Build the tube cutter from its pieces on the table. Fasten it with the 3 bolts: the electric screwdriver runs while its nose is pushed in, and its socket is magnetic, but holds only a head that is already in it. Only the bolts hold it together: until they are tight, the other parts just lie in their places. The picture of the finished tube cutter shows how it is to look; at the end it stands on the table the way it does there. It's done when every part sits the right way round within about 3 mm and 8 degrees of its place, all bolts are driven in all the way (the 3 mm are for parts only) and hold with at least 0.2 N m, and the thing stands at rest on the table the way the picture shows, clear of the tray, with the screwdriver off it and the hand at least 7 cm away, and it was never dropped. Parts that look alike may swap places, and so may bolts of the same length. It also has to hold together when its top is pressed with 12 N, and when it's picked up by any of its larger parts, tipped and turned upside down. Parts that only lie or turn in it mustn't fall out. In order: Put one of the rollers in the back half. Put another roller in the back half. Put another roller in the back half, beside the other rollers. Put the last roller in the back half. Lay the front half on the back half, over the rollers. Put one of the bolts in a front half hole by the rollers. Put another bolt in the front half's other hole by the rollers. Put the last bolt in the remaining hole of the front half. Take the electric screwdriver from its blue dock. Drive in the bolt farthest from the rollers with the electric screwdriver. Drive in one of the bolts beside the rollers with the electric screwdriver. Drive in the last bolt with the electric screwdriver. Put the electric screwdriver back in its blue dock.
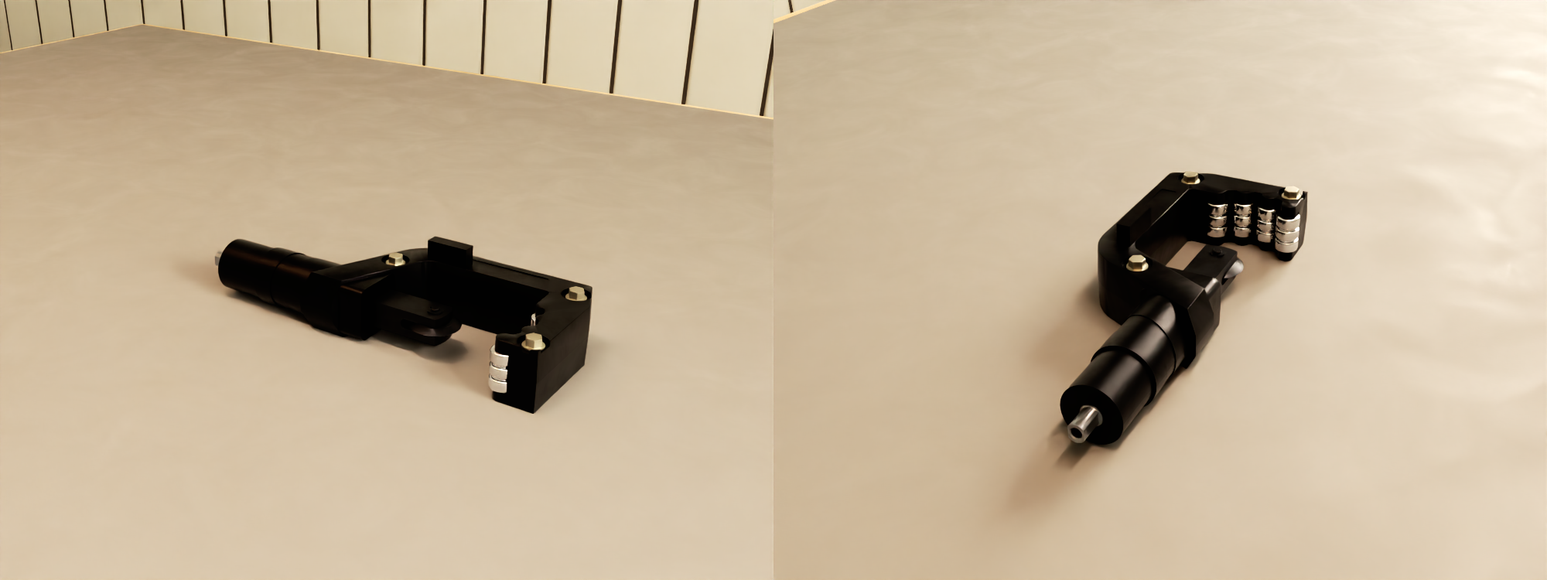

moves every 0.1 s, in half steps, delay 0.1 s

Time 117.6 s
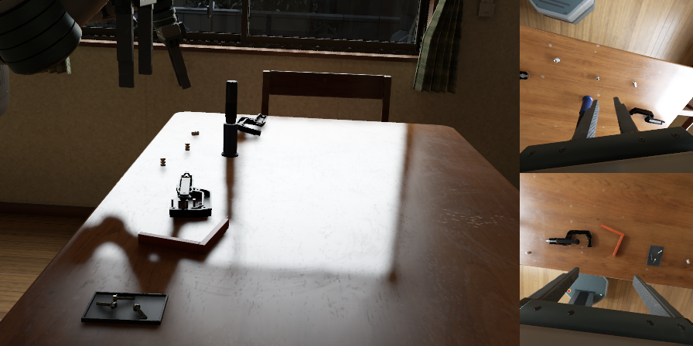C518 R447548520500600500495500400128e427519447 L453580675530595510469500595036e381529734

L508572606509476481500
L506572602510478483500
L505572594510480483500
L504572573509482485500
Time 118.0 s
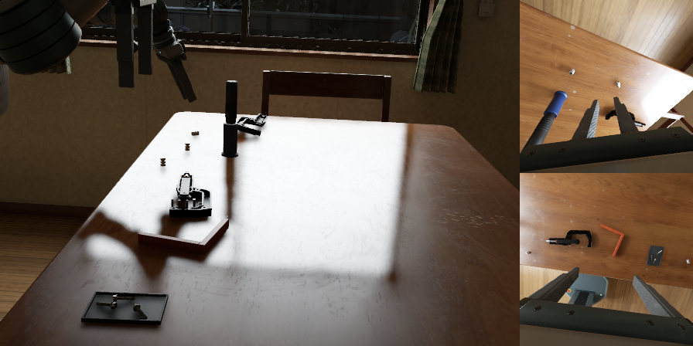C518 R447548520500600500495500400128e427519447 L455593694538590519456500590036e365533737

L503574551506488489500
L501574526504492494500
L500572509
L497560499
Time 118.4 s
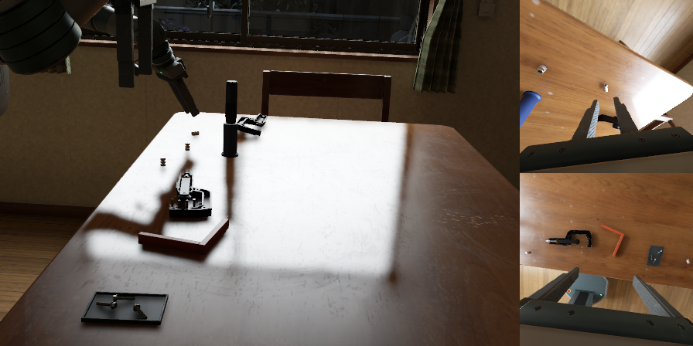C518 R447548520500600500495500400128e427519447 L455606705542587526448500586036e360534738

L497544497
L497522497
hold
L499500498
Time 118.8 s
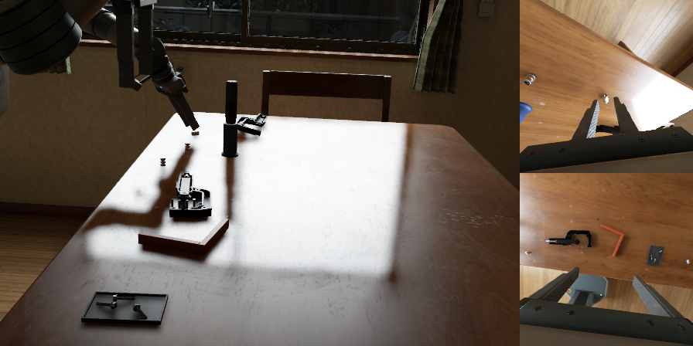C518 R448548520500600500495500400128e427519447 L455615705543586527448499585036e362535738

hold
hold
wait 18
L497498499500500500490
L497500499500498500500
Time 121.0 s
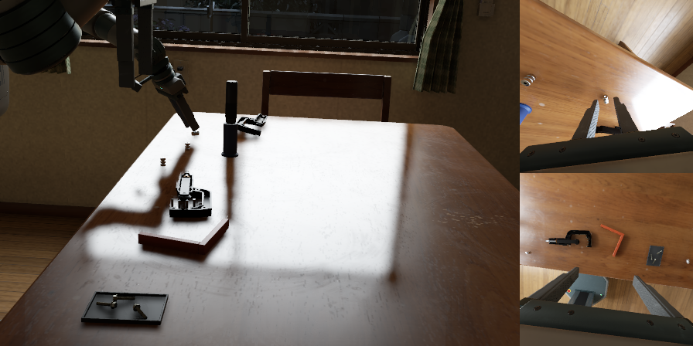C518 R447548520500600500495500400128e427519447 L455616705543586527448500585036e362535738

L499502498500494500500
L499506498500492500500
L499508498500490500500
L497508499
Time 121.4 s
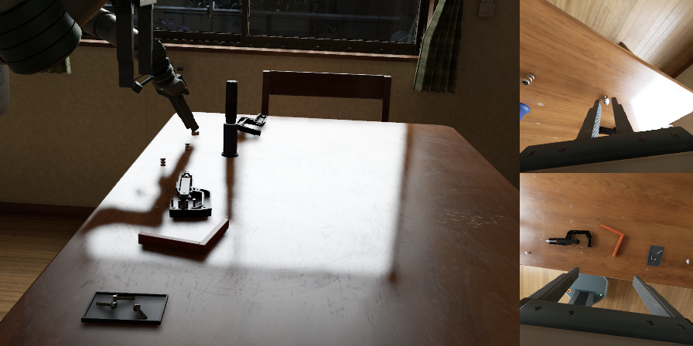C518 R447548520500600500495500400128e427519447 L456617705542587528445500583026e363536738

L497508499
L497510499
L497510499
L498510501
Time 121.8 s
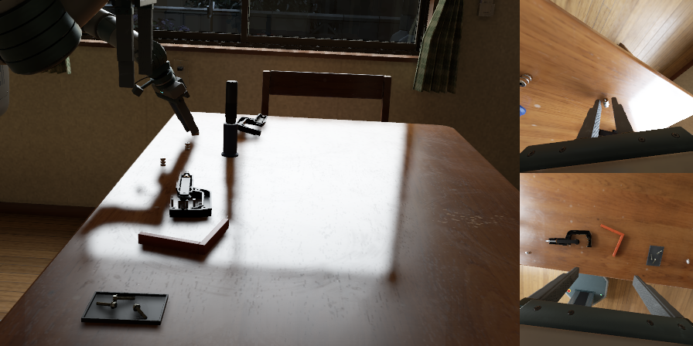C518 R447548520500600500495500400128e427519447 L455619705541587529443500582026e365536737

L500510500
L498512501
L497512499
L497498499
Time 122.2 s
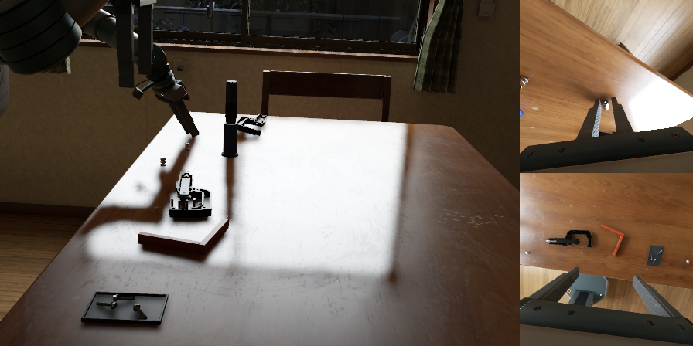C518 R447548520500600500495500400128e427519447 L456620706541586529443500582026e365537737

hold
hold
hold
hold
hold
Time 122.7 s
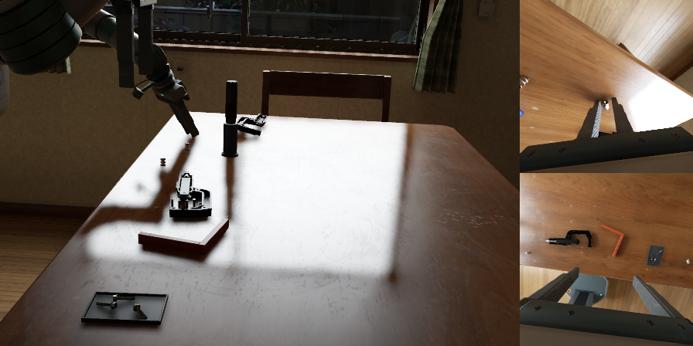C518 R448548520500600500495500400128e427519447 L455620706541587529443500582026e365537737

L497498499500498500474
hold
hold
hold
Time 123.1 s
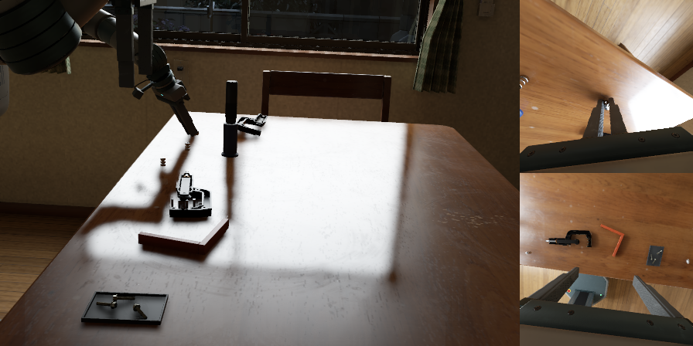C518 R447548520500600500495500400128e427519447 L455621706541587529442500582013e365537737

L497496499
L499486498
L498474496
L501458497
L499452498
L499462498
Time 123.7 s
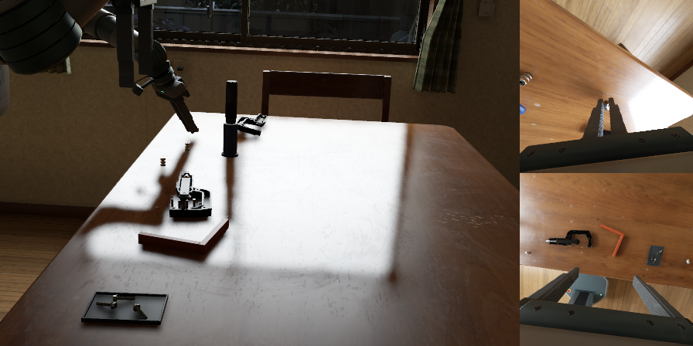C518 R448548520500600500495500400128e427519447 L455617705541587529442500582013e364536738

hold
hold
hold
hold
hold
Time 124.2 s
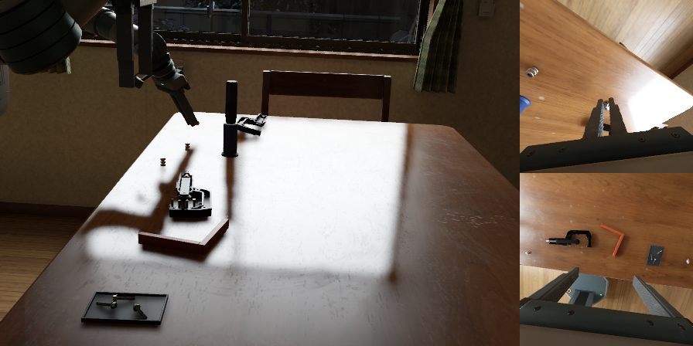C518 R447548520500600500495500400128e427519447 L456613705541587529442500582013e364535738

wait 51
L500490500
L500480500
L498462496
L499448492
L501440473497502503500
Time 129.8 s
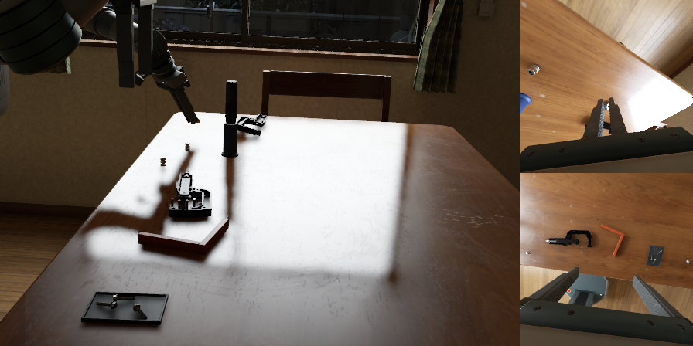C518 R448548520500600500495500400128e427519447 L456610706541587529442500582013e363535738

L505442452493502510500
L507454422488502518500
L507466398485502524500
L508476380483504530500
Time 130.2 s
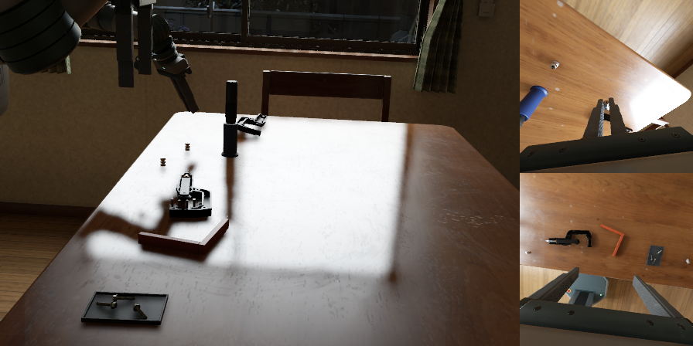C518 R447548520500600500495500400128e427519447 L456601698537590525443500582013e368535737

L508484371481504530500e626500459
L508488365481504530500
L508488361481504530500
L507490363481504530500e622500439
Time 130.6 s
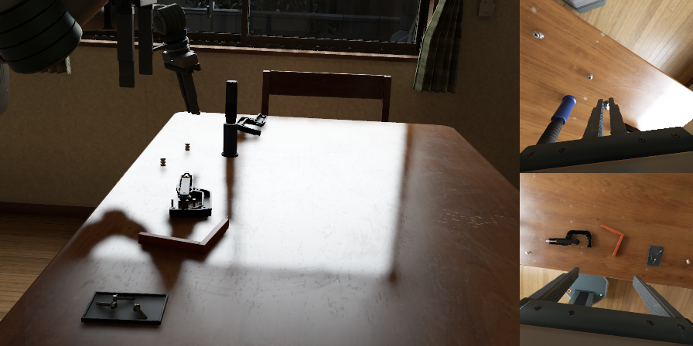C518 R448548520500600500495500400128e427518447 L459598676520597514445500583013e389535731

L505490369481504530500
L505488373481504530500
L502484372479504531500
L502486372480504533500
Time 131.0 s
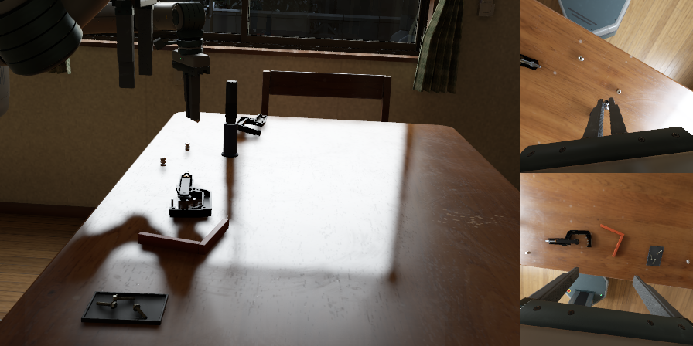C518 R448548520500600500495500400128e427519447 L460596653502600502447499585013e410535720

L504486371482504532500e590506418
L507490372481504530500
L508494371481502530500
L507502372481502530500
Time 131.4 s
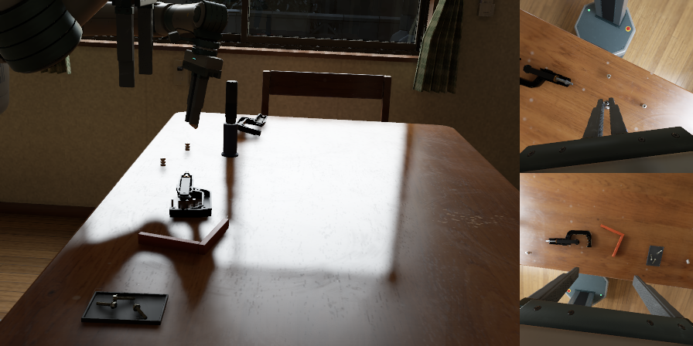C518 R448548520500600500495500400128e427518447 L461594630481598491449498586013e426536706

L507504374481502530500
L507508372481504530500e567530400
L506510370483504531500
L509510369483504531500
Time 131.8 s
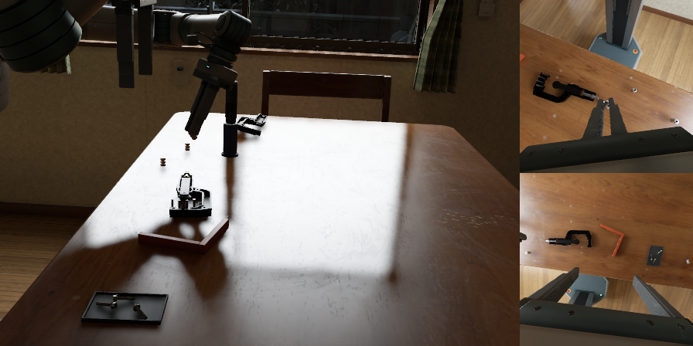C518 R448548520500600500495500400128e427518447 L463595607462590480451498587013e439541689

L510510371483502531500
L508512370483502531500
L505510369483502530500
L505506369483502530500
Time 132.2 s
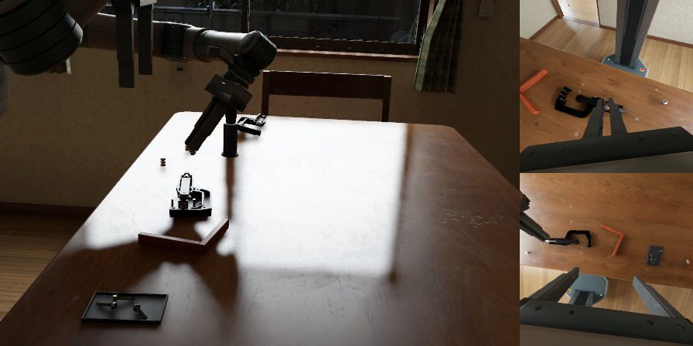C518 R448548520500600500495500400128e427518447 L465598584444578473453497588013e449548668

L506506375483502531500
L505508379483502531500
L503512385484502529500
L501522403488502523500
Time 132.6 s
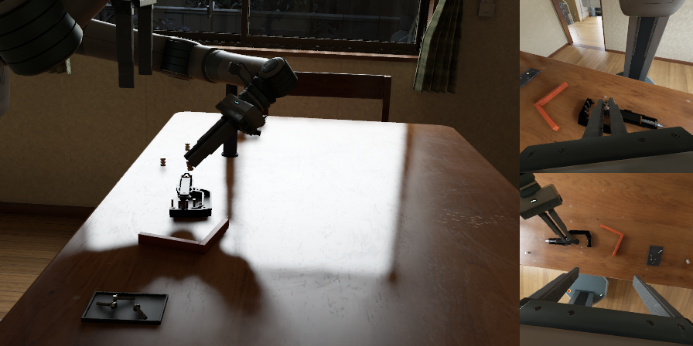C518 R448548520500600500495500400128e427518447 L467599561429562467456497590013e453556643

L501534428492500517500
L498538457495500509500
L498534481497500503500
L498522496
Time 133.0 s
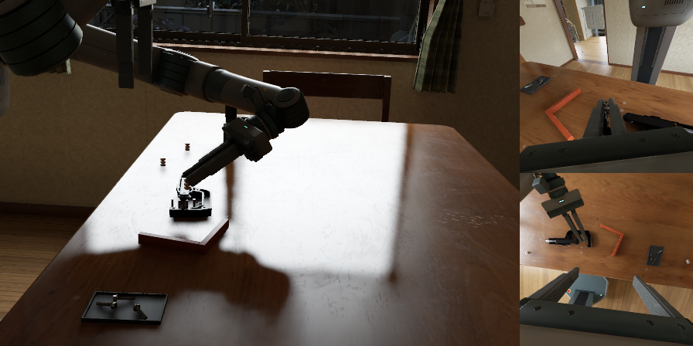C518 R447548519500600500495500400128e427518447 L467604547422551464457497590013e452561622

hold
hold
hold
hold
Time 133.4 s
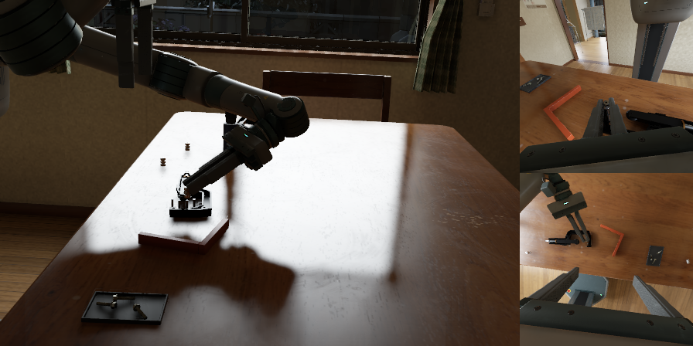C518 R447548520500600500495500400128e427518447 L467608546422551464457497590013e452562620

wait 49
L496500502
L496504500504500498500
L496508500505500498500
L497506499505500498500
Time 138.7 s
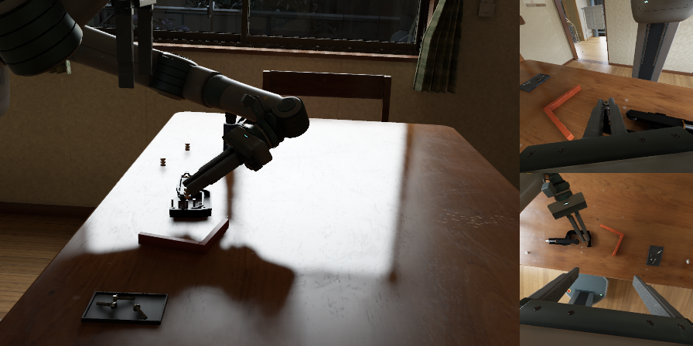C518 R447548520500600500495500400128e427519447 L467608546422551465457496590013e452562619

hold
L497500499
L497500499
hold
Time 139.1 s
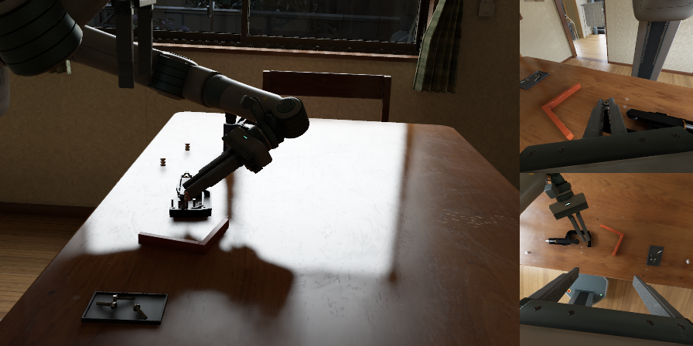C518 R447548519500600500495500400128e427519447 L467609545422553466457495590013e452561618

L496500502
L495500504
L496500506
L498500505
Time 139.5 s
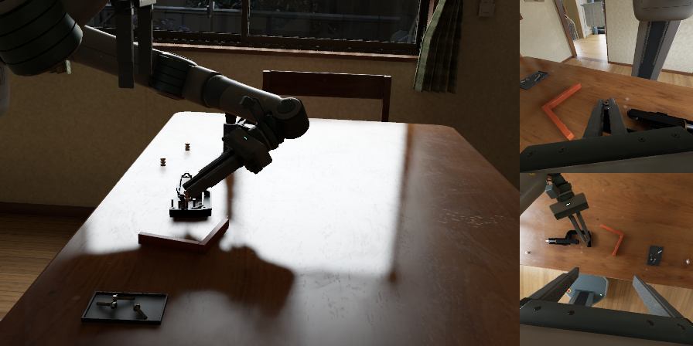C518 R447548519500600500495500400128e427519447 L467609545422552466457495590013e452562618

hold
L498500501
L497500499
L496500500
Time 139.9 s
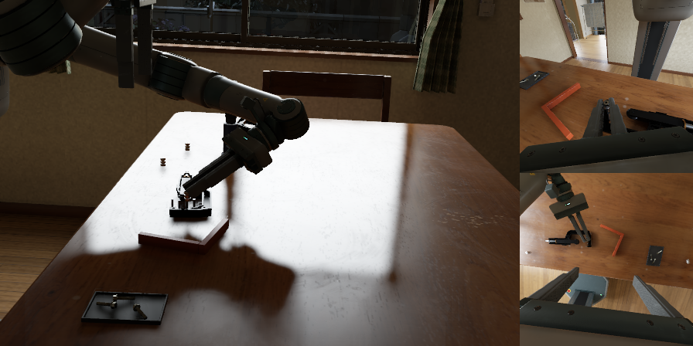C518 R447548520500600500495500400128e427519447 L467609545422552466457495590013e451562618

L496502500
L496504502
L496506502
L496508502
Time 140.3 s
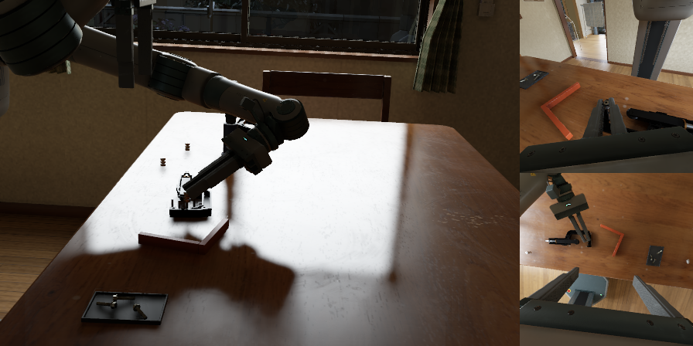C518 R447548520500600500495500400128e427519447 L467610545422552466457494590013e451562618

L496508502
L496508502
L496510502
L496514500
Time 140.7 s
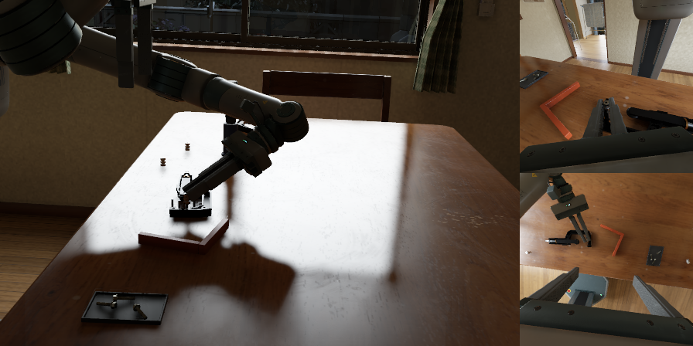C518 R447548520500600500495500400128e427519447 L467611545422552466457495590013e451562617

L496512500
L498510501
L498512501
hold
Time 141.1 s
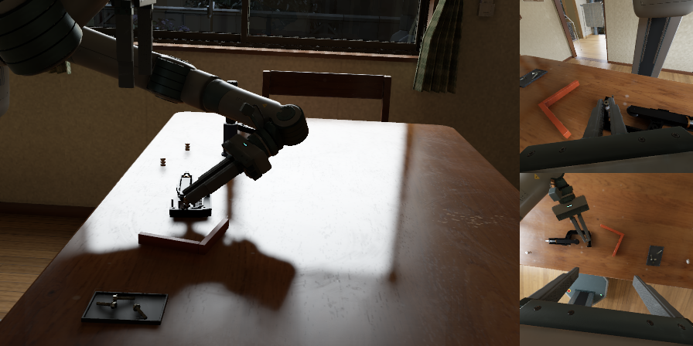C518 R447548520500600500495500400128e427519447 L467613545422552466457495590013e451563616

hold
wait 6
L497504499
L496506500
hold
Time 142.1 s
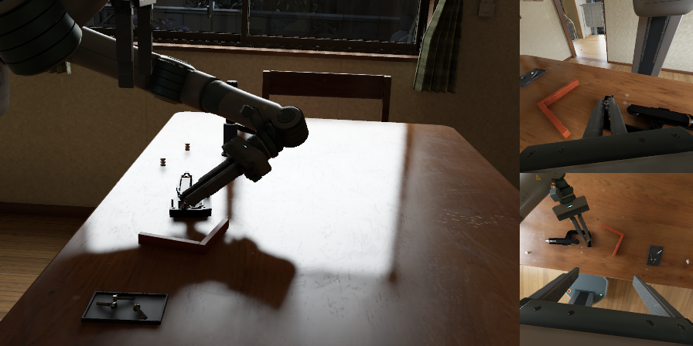C518 R447548520500600500495500400128e427519447 L467614545422552466457495590013e451564616

L496506500
hold
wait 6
L497500499
L497498499500498500514
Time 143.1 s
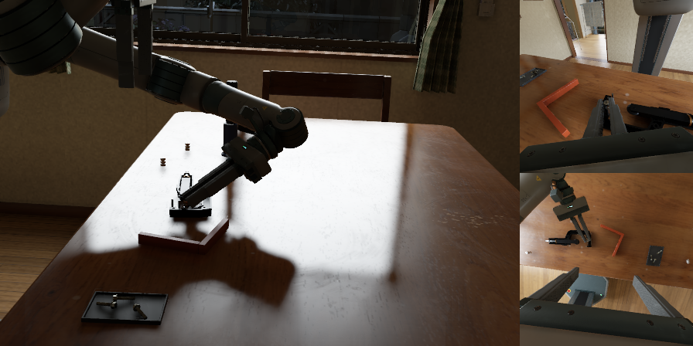C518 R447548520500600500495500400128e427519447 L467614545422552466457495590013e451564616

L497498499500498500505
hold
hold
hold
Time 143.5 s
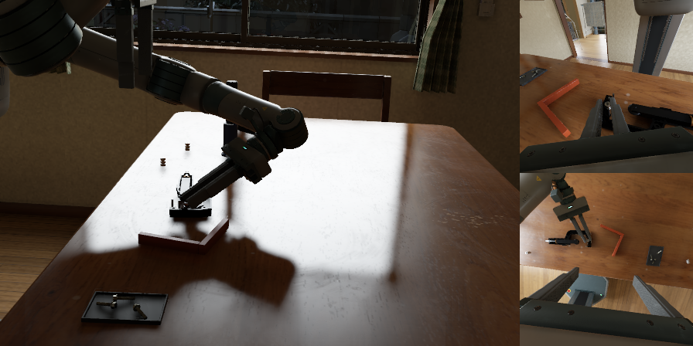C518 R448548519500600500495500400128e427519447 L467615545422552465457495590018e451564616

hold
hold
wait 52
L497490503
L495480504
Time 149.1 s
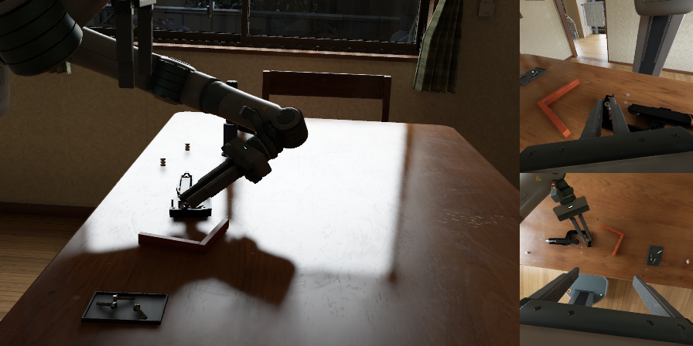C518 R447548519500600500495500400128e427519447 L467614545422552465456495590018e451564616

L495462504
L494446505502500499518
L495438518502498495500e512466543
L495440537504496489500
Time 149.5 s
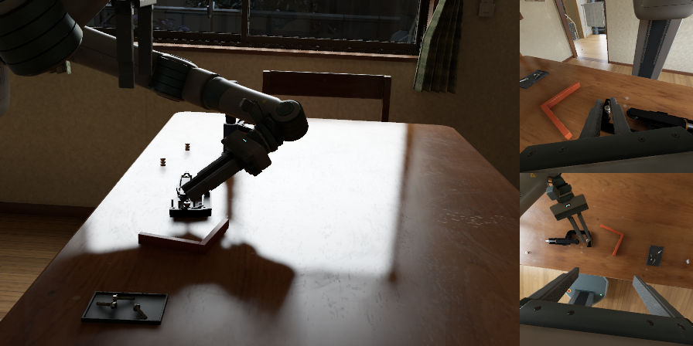C518 R448548520500600500495500400128e427519447 L467609545422553465456495590035e452562619

L493452569509494481500
L490464594512492473500
L484474612517488469500
L481480620518486466500
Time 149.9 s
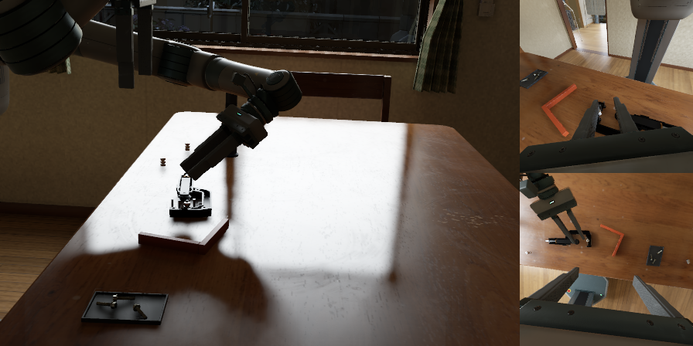C518 R448548520500600500495500400128e427518447 L466601555430562466453495588036e453555638

L483484624519486465500
L488486626521486464500e469448637
L491488627521488464500
L491490627524488465500
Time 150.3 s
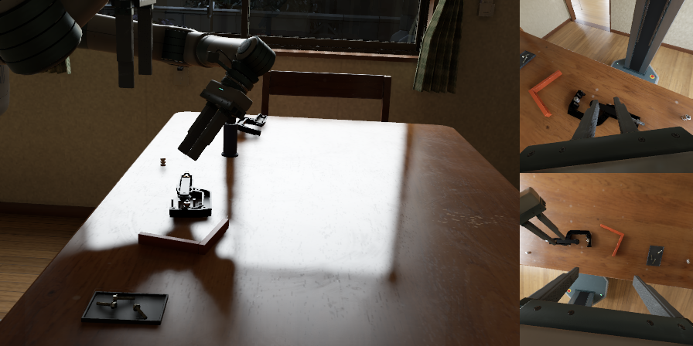C518 R447548520500600500495500400128e427518447 L464598576449580469445497583036e449548666

L488492626525486467500
L486492627525486467500
L483494628527486466500
L482500626527486468500e441462588
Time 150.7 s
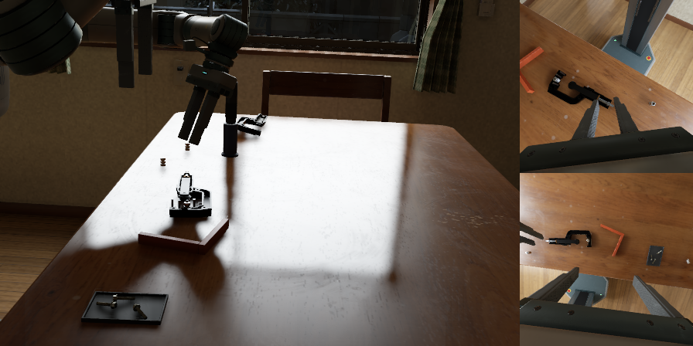C518 R447548520500600500495500400128e427519447 L462596599470593478437498578036e440539687

L483504624527486468500
L485508623528486470500
L487514622531486471500
L491512622531486471500
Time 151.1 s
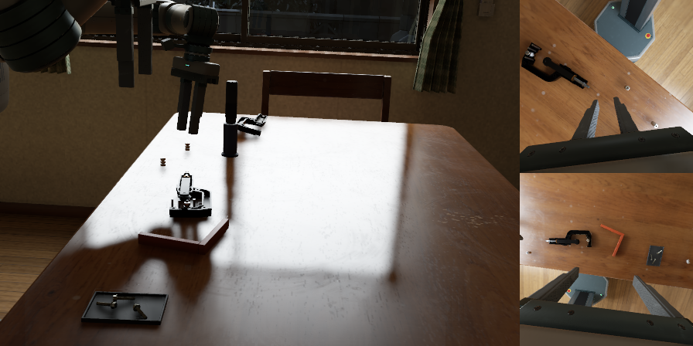C518 R447548520500600500495500400128e427518447 L459597621491599492430499571036e429534703

L492510624531486471500
L491506627533486470500
L488506626533486472500
L486508620532486475500
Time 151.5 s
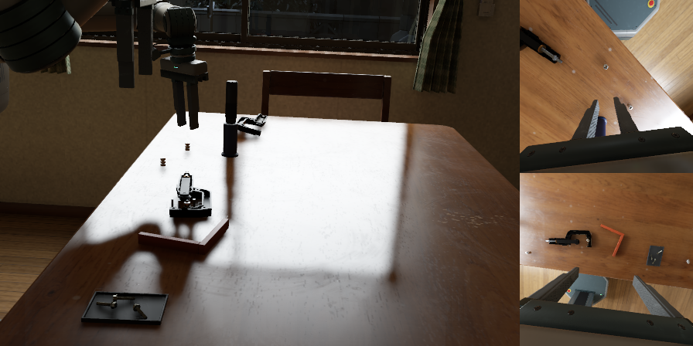C518 R448548520500600500495500400128e427518447 L458599643509599510424500565036e418533714

L486518605530486478500
L488528586524488480500e465512524
L492542556518492487500
L494552531510496493500
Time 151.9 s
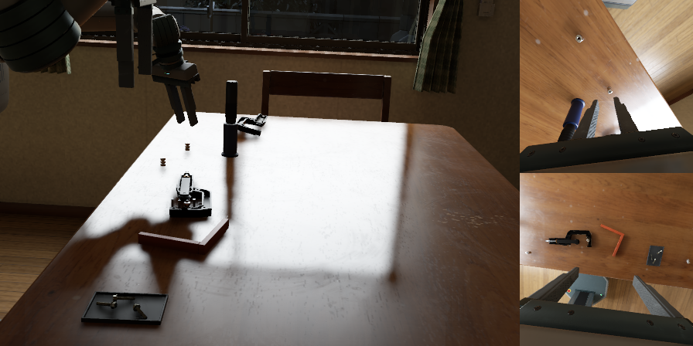C518 R447548520500600500495500400128e427518447 L456602663521593529419501558036e408534721

L496548511
L497540503
L499522498
hold
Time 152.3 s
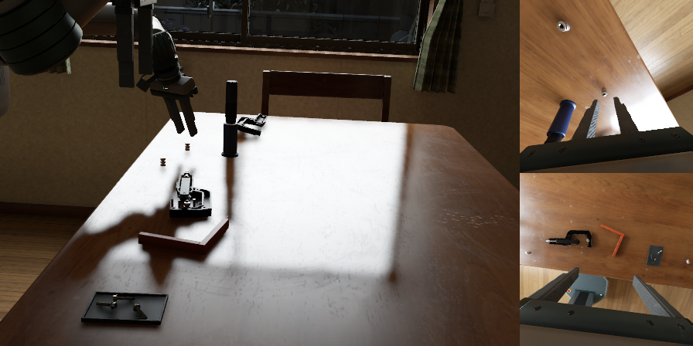C518 R448548520500600500495500400128e427519447 L455611667524591533418501557036e407538722

hold
hold
hold
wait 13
L500500500502500499490
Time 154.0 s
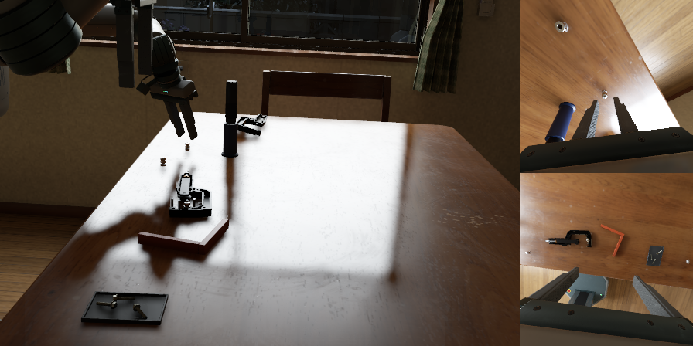C518 R447548520500600500495500400128e427519447 L455612667523591533418500557036e407538721

L501504502
L503508501
L504512500
L504516498
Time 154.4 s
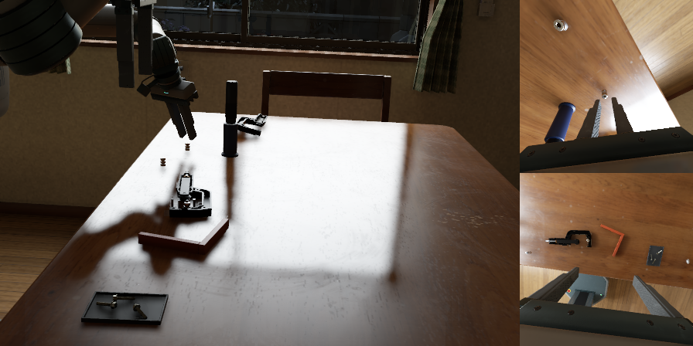C518 R447548520500600500495500400128e427519447 L456613667524591534418500557026e407539721

L500518500
L498516501
L498512501
L500508500
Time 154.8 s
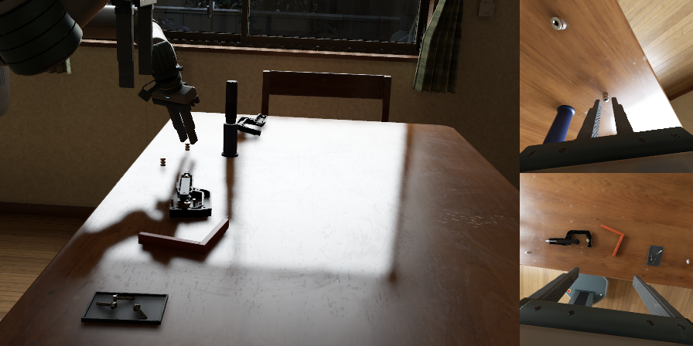C518 R448548520500600500495500400128e427519447 L456616667524591534418500557026e408540721

hold
hold
L497500499
L497500499499500498474
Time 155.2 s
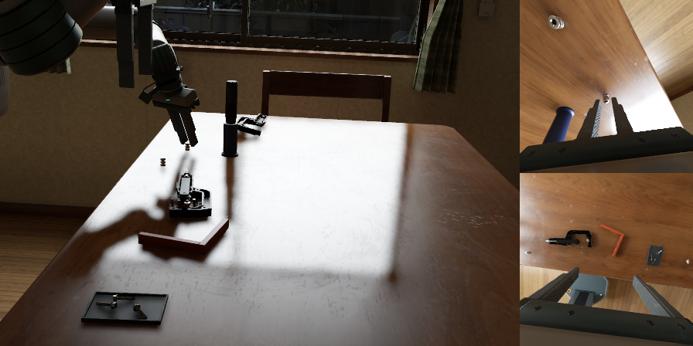C518 R448548520500600500495500400128e427519447 L457618667524591534418500557026e408541721

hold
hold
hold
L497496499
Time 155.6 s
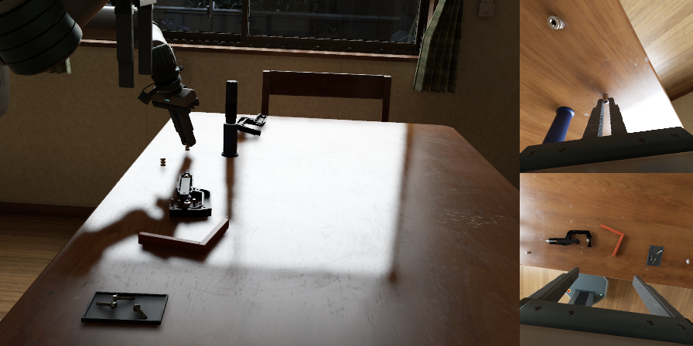C518 R447548520500600500495500400128e427519447 L457618667524591534418501557013e407541721

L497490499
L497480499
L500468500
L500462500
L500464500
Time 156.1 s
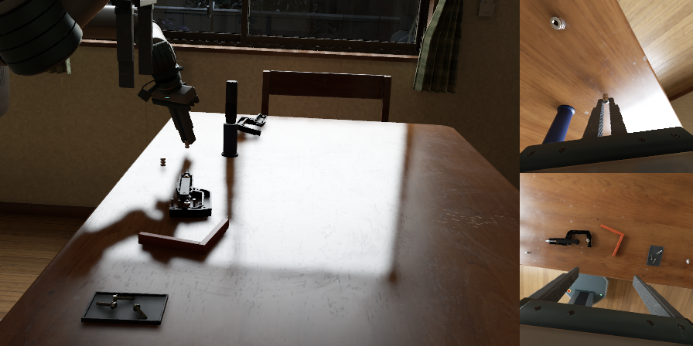C518 R447548520500600500495500400128e427519447 L457615667524591533418501557013e407540721

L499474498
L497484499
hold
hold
